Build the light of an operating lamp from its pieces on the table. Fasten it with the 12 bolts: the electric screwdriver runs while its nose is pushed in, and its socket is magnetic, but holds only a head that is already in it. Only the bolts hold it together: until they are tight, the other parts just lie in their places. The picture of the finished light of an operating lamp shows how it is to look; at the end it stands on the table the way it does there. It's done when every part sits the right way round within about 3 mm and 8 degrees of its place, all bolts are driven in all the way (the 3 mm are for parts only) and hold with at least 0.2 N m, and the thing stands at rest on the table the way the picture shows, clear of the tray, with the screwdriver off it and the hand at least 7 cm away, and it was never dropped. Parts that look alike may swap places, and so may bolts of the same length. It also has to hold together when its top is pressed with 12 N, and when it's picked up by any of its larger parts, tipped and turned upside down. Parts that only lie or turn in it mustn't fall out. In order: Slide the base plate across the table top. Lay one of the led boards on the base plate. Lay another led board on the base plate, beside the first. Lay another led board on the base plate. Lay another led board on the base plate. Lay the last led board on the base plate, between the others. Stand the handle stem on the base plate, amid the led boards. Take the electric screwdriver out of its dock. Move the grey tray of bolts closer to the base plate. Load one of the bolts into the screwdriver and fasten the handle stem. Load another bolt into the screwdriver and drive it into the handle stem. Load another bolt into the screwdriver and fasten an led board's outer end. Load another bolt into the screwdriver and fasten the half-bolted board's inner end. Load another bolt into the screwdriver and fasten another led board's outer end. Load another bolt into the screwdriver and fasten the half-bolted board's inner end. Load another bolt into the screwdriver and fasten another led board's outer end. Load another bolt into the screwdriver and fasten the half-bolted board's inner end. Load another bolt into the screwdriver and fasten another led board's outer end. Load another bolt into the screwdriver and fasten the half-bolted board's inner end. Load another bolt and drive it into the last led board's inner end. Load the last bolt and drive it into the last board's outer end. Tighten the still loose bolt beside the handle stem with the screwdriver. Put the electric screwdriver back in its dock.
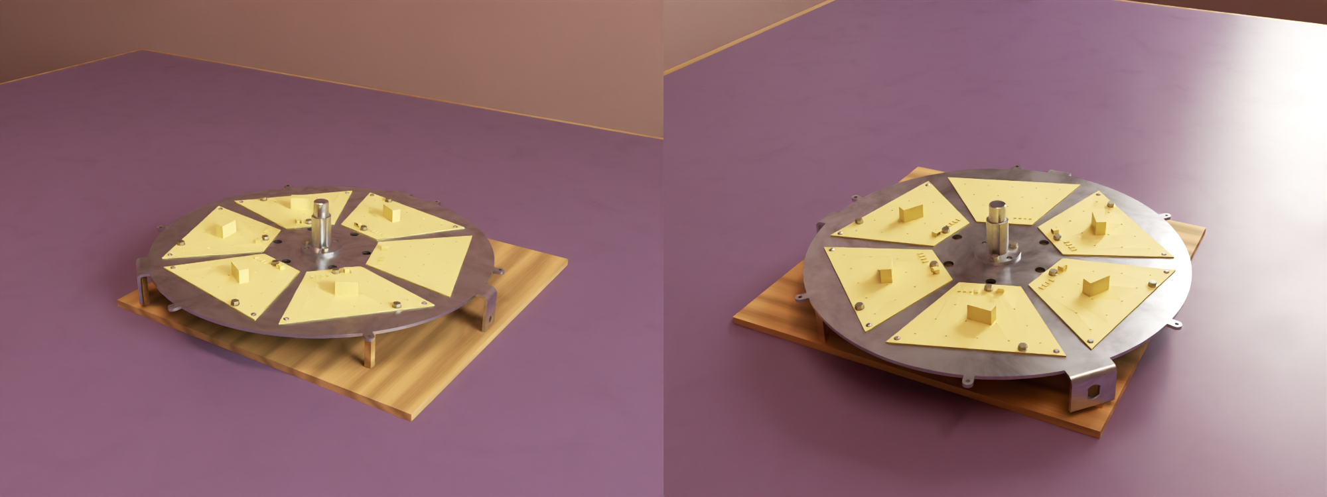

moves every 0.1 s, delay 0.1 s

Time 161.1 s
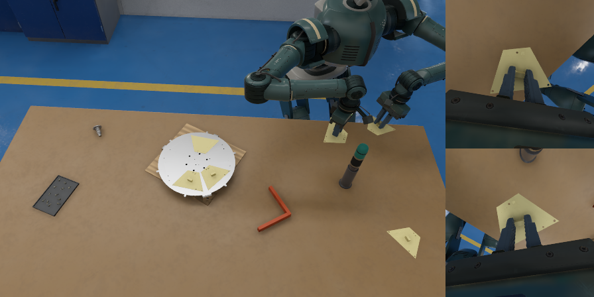C553 R600752454500600499434500425017e526701460 L653773482478597490457500590017e733717519

B493487481
B489481473
B489481474
B493487482
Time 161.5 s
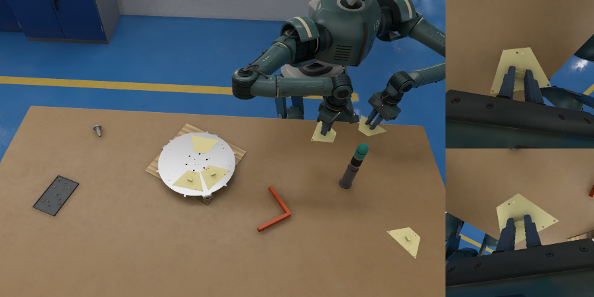C553 R585752456501600499430500429017e512701467 L640773481477597491463500593017e722717512

B498495492
L502500499500500501500 B501496495
B501492491
L499500500 B500485483
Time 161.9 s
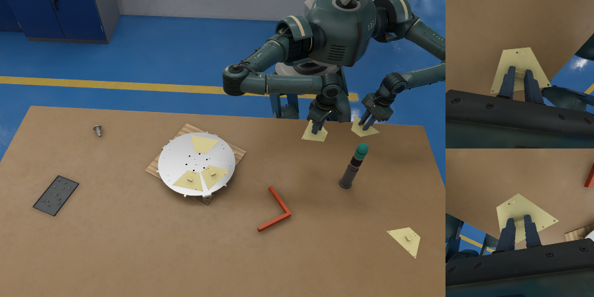C553 R580752456500600499428499431017e507701469 L636772479476597492465499594017e718717509

B500480477
B500475472
B499471468
B499468464
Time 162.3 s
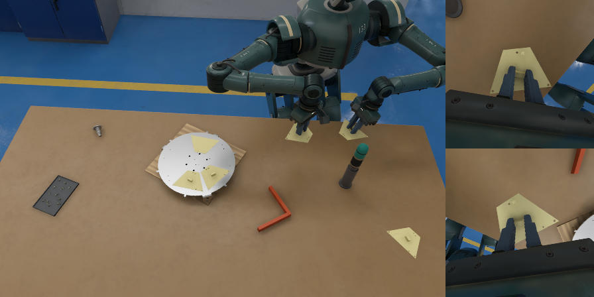C553 R562752456500600499422500437017e491701474 L620773474476597494473499596017e704718497

B499466460
B499464458
B499463458
B499463458
